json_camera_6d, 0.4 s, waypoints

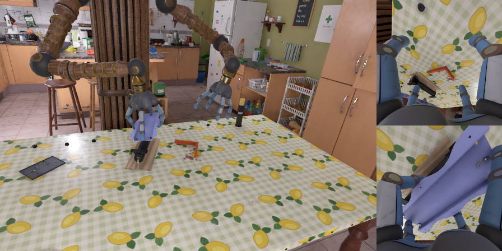R -198 0 1140, 9 88 47, 100 -8 -4, 94, tips 0 -62 178, 139 0 163, 0 51 178, -139 0 164. L 139 -79 1340, -36 89 28, 92 27 29, 186, tips 0 103 179, 103 0 179, 0 -103 179, -103 0 179. Base. Camera 1394, 6 -91 -42
{"right": {"position": [-0.198, 0.000, 1.140], "rotation": [-0.004, -0.472, 0.882, 0.996, -0.083, -0.040], "gripper": 0.094, "thumb": [0.000, -0.062, 0.178], "index": [0.139, 0.000, 0.163], "middle": [0.000, 0.051, 0.178], "ring": [-0.139, 0.000, 0.164]}, "left": {"position": [0.139, -0.079, 1.340], "rotation": [-0.183, -0.363, 0.914, 0.916, 0.274, 0.293], "gripper": 0.186, "thumb": [0.000, 0.103, 0.179], "index": [0.103, 0.000, 0.179], "middle": [0.000, -0.103, 0.179], "ring": [-0.103, 0.000, 0.179]}, "base": [0.000, 0.000, 0.000]}

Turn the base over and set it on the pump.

{"right": {"position": [-0.214, 0.038, 1.151], "rotation": [0.040, -0.413, 0.910, 0.997, 0.078, -0.008], "gripper": 0.079, "thumb": [0.000, -0.045, 0.175], "index": [0.132, 0.000, 0.168], "middle": [0.001, 0.030, 0.172], "ring": [-0.132, 0.000, 0.169]}, "left": {"position": [0.165, -0.072, 1.377], "rotation": [-0.270, -0.416, 0.868, 0.954, 0.002, 0.298], "gripper": 0.186, "thumb": [0.000, 0.103, 0.179], "index": [0.103, 0.000, 0.179], "middle": [0.000, -0.103, 0.180], "ring": [-0.102, 0.000, 0.179]}, "base": [0.000, 0.000, 0.000]}
